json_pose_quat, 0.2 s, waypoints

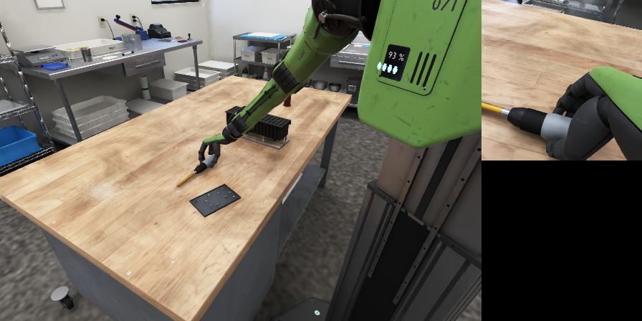R 194 -660 19, 37 17 -91, 49 -87 3, 28, tips 15 24 124, 24 67 126, 6 66 125, -10 43 56. Base. Camera 449 217 606, -35 -77 -54, -91 42 0
{"arm": {"position": [0.194, -0.660, 0.019], "rotation": [0.037, -0.945, -0.253, -0.206], "gripper": 0.028, "thumb": [0.015, 0.024, 0.124], "index": [0.024, 0.067, 0.126], "middle": [0.006, 0.066, 0.125], "ring": [-0.010, 0.043, 0.056]}, "base": [0.000, 0.000, 0.000]}

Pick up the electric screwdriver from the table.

{"arm": {"position": [0.194, -0.660, 0.018], "rotation": [0.038, -0.945, -0.254, -0.205], "gripper": 0.013, "thumb": [0.017, 0.043, 0.119], "index": [0.023, 0.056, 0.122], "middle": [0.006, 0.058, 0.122]}}
